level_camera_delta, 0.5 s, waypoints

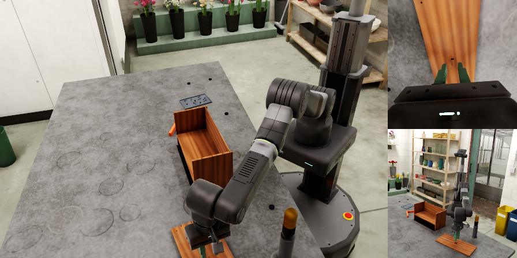R -22 807 520, -1 100 0, -93 -1 -36, 26. Base. Camera 867, -5 59 81, 100 8 0

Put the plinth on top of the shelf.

R501509499500500500500
